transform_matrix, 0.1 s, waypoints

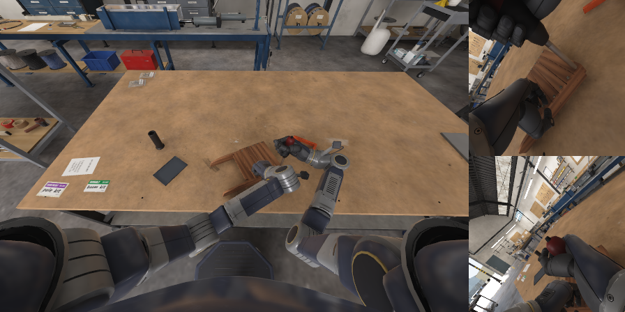R 470 -148 222, -22 97 -3, 97 23 5, 0, tips 34 65 102, 20 39 66, 6 38 67, -9 33 62, -22 32 60. L 431 -122 60, -2 17 -98, -99 -14 0, 1, tips 18 -35 107, 19 -59 108, 6 -44 74, -10 -40 66, -22 -39 60. Base. Head 0 55. Camera 104 -2 698, 57 0 -82, 0 -100 0
right matrix: -0.054 0.973 -0.224 0.470 0.015 0.226 0.974 -0.148 0.998 0.049 -0.027 0.222; gripper: 0.000; thumb: 0.034 0.065 0.102; index: 0.020 0.039 0.066; middle: 0.006 0.038 0.067; ring: -0.009 0.033 0.062; little: -0.022 0.032 0.060
left matrix: 0.142 -0.990 -0.020 0.431 -0.975 -0.144 0.171 -0.122 -0.173 -0.005 -0.985 0.060; gripper: 0.001; thumb: 0.018 -0.035 0.107; index: 0.019 -0.059 0.108; middle: 0.006 -0.044 0.074; ring: -0.010 -0.040 0.066; little: -0.022 -0.039 0.060
base: 0.000 0.000 0.000
head: -0.001 0.958

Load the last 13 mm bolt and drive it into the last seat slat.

right matrix: -0.055 0.971 -0.233 0.470 -0.020 0.232 0.973 -0.146 0.998 0.058 0.007 0.219; thumb: 0.034 0.067 0.100; index: 0.021 0.046 0.057; middle: 0.005 0.044 0.058; ring: -0.010 0.042 0.055; little: -0.022 0.042 0.048
left matrix: 0.142 -0.990 -0.022 0.432 -0.976 -0.143 0.165 -0.123 -0.167 -0.002 -0.986 0.061; thumb: 0.018 -0.035 0.106; index: 0.018 -0.058 0.108; ring: -0.010 -0.041 0.065
head: -0.007 0.961
